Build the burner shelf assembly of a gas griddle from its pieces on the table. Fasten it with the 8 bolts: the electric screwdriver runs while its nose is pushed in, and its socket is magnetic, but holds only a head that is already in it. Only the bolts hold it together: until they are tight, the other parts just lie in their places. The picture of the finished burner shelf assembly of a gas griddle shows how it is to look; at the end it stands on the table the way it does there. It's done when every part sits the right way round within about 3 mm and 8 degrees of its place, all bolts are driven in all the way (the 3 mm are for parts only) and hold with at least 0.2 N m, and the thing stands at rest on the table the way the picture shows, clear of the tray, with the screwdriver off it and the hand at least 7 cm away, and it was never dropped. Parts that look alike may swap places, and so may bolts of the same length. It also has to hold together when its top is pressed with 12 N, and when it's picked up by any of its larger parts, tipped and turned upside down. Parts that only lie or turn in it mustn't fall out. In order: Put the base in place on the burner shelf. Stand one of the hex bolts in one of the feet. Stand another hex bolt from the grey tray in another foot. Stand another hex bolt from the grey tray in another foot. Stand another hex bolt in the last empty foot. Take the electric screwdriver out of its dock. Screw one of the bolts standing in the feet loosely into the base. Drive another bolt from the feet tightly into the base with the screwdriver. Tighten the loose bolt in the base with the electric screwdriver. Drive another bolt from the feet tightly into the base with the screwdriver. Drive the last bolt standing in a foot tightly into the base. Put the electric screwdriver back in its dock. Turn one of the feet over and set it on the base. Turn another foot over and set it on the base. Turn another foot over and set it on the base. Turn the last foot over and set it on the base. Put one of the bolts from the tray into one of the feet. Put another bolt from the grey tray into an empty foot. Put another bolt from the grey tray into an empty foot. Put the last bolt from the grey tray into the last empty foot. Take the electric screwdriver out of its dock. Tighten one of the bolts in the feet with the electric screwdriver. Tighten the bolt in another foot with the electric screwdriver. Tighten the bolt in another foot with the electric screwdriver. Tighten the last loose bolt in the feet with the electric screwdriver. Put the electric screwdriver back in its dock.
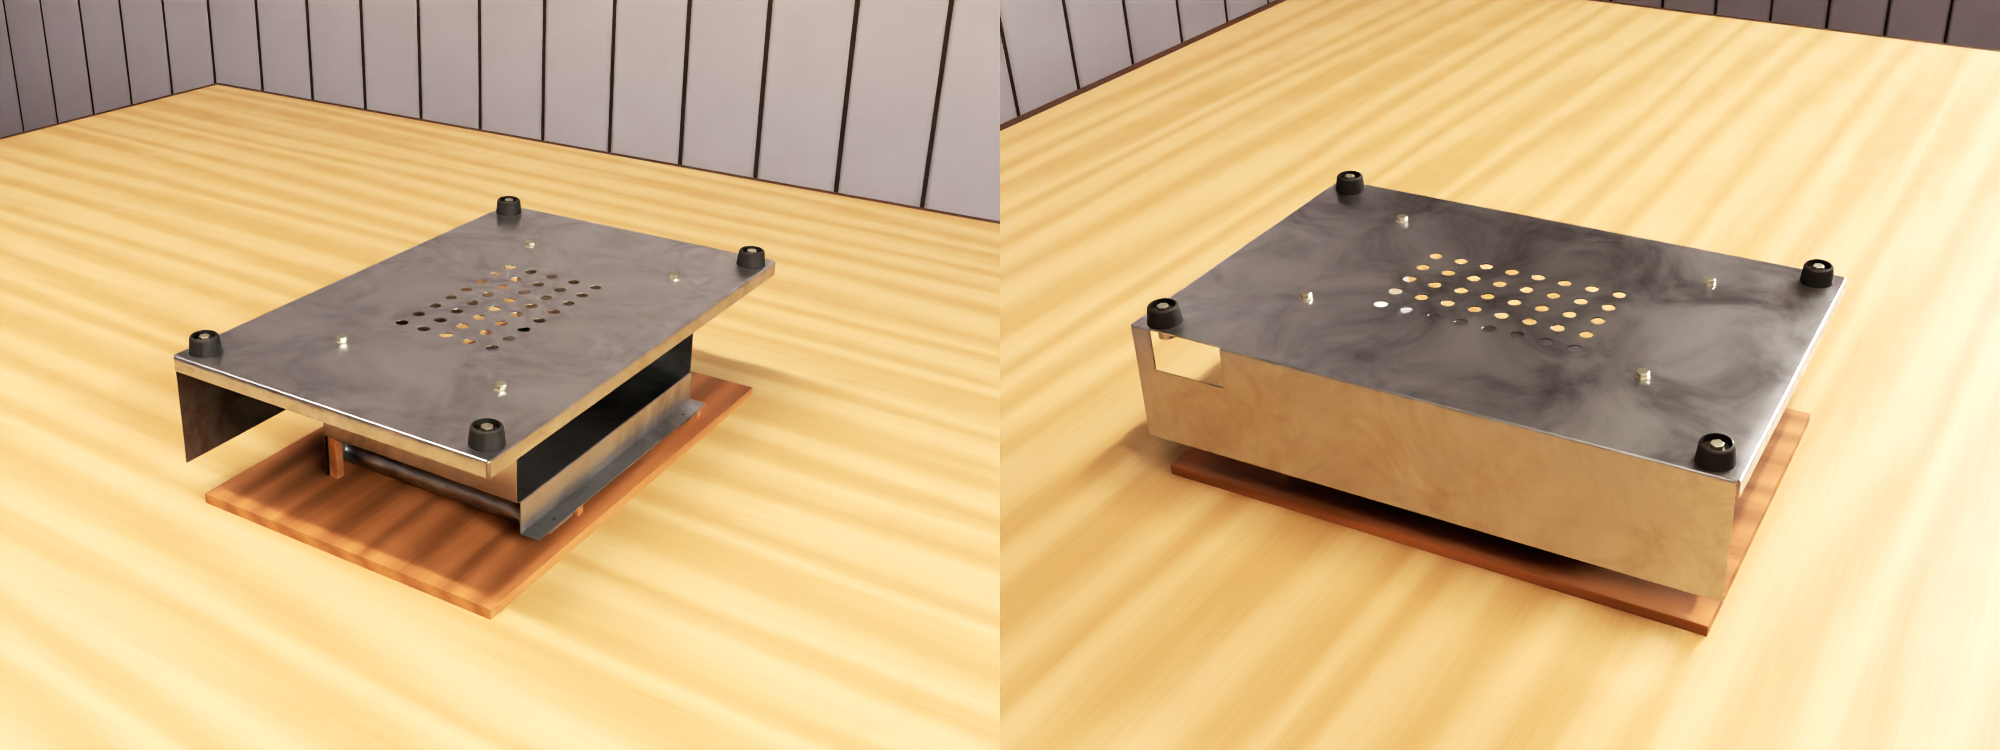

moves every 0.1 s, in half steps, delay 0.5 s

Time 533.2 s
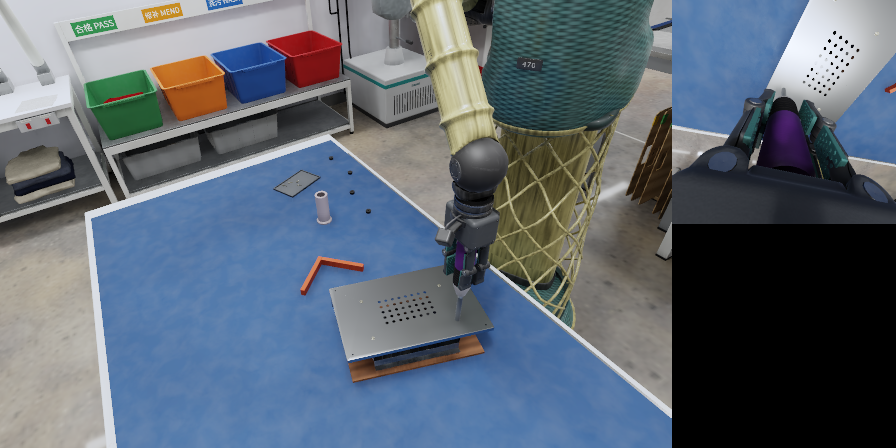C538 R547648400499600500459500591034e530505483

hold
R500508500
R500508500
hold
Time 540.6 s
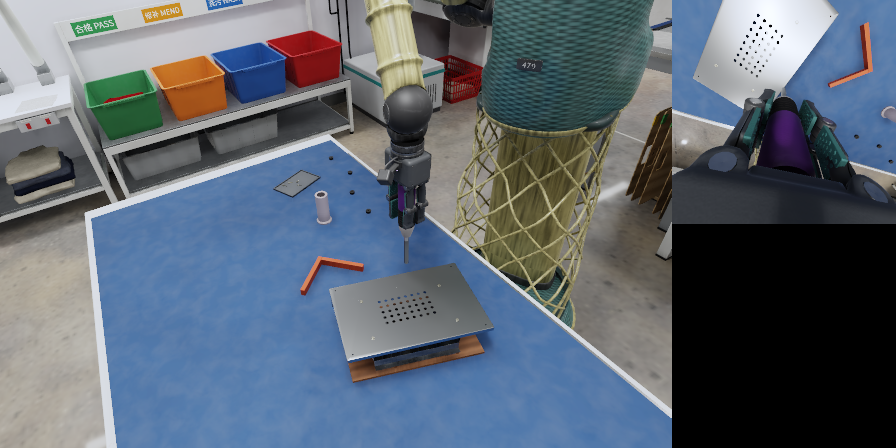C538 R523638439500600500446500584034e513487511

R446492590502486500500
R446492590500486500500
R446492590500486500500
R446490590502486502500
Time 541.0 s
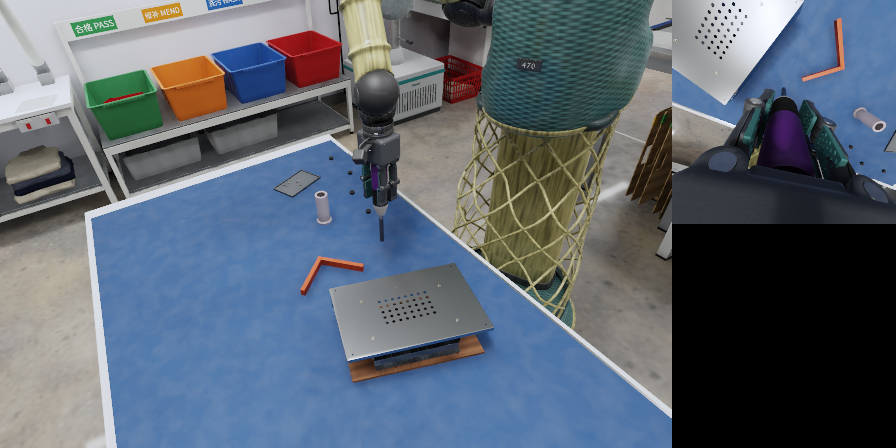C538 R510637459500600500438500578034e503483528

R446492590502486502500
R444492588502488500500
R444492588502488500500
R445492590502488502500
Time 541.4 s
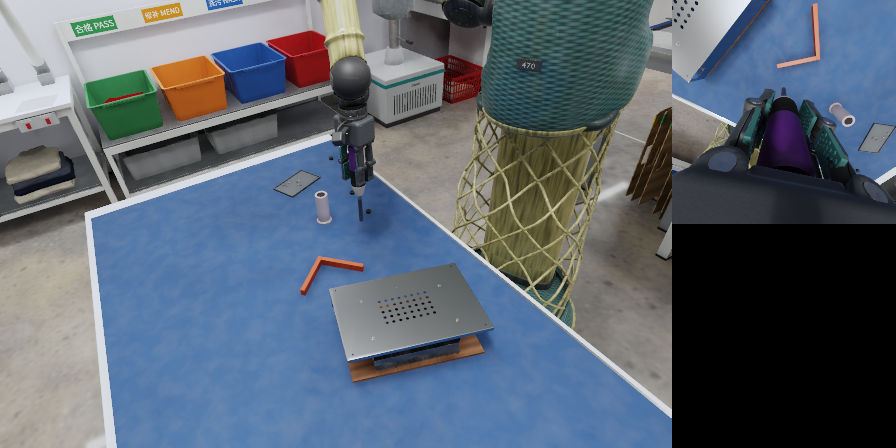C538 R498636479501600500430501572034e495481547

R446492590500490502500
R448494585
R453504575502496502500
R467520551
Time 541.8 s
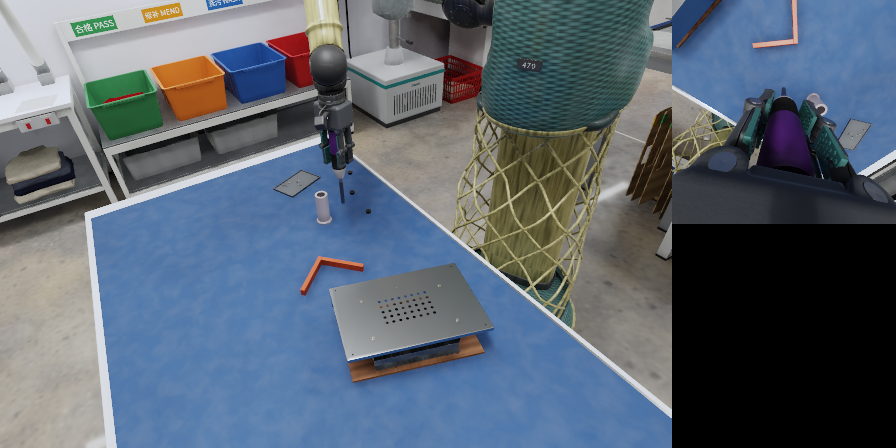C538 R486635499501600500423500564034e489482569

R479530528
R491530511e483516490
R500522502
R502510500
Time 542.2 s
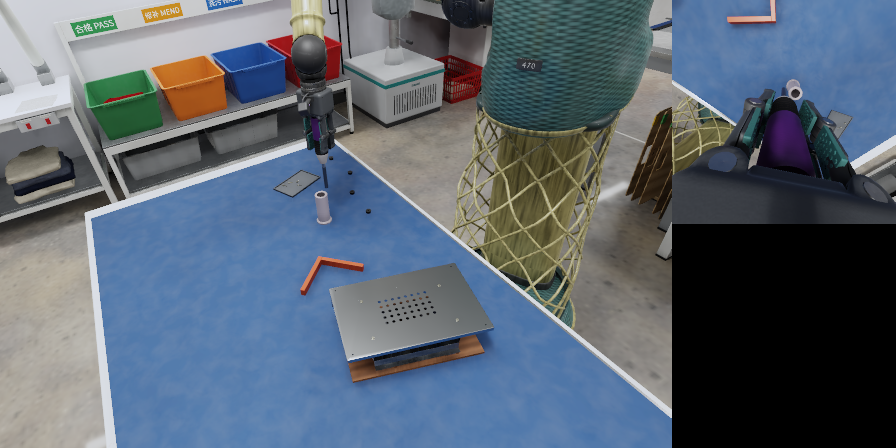C538 R474635520500600500419500559034e486485596

hold
hold
hold
hold
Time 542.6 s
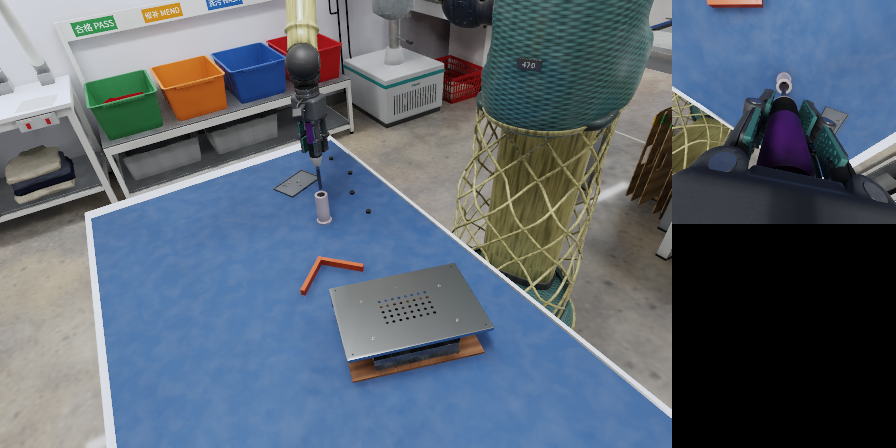C538 R471641524500600501419499558034e484488596

hold
hold
hold
hold
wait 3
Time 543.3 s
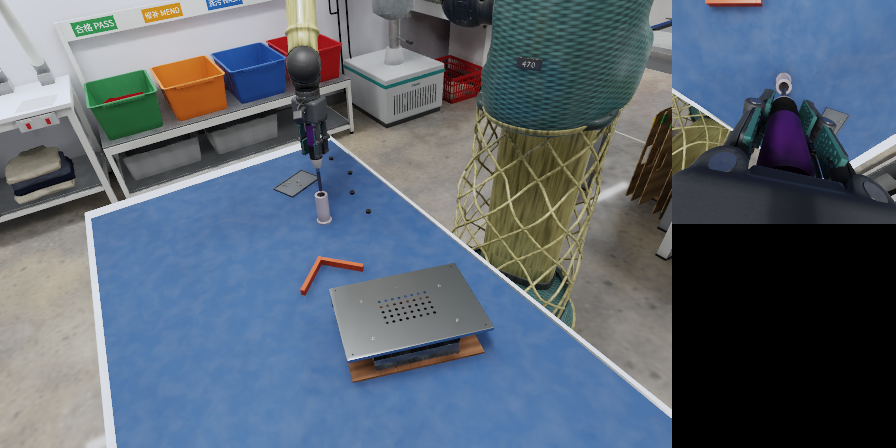C538 R471642524500600501419499558034e483488595

R502500500
R500508498
R500522498498500500500
R500536500
R500544500
R502546500
R502546500
R502546500
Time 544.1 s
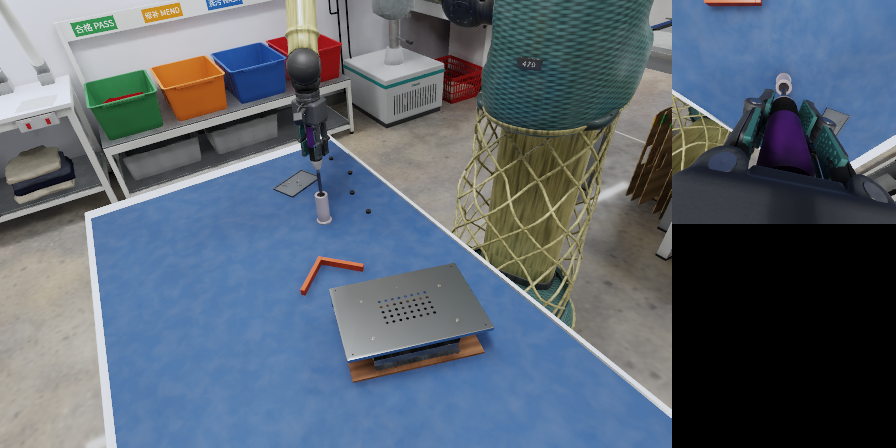C538 R471644524500600501419499558034e482489594

R504542500
R504532500e488522477
R502522500
R500514500
